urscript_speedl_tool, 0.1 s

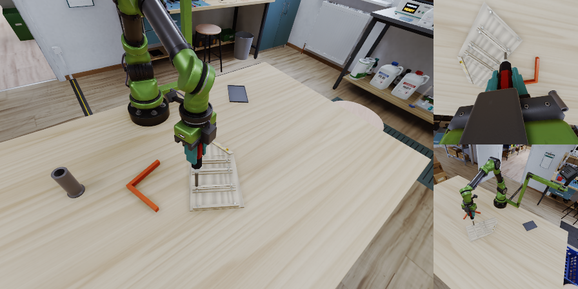R -22 404 325, 0 100 0, -56 0 -83, 28. Camera 584, 6 74 67, 100 -8 0

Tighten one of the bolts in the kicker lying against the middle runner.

speedl(in_tool([0.001, -0.003, 0.008, 0.00, 0.00, 0.00]), a=5)
rq_move(255)
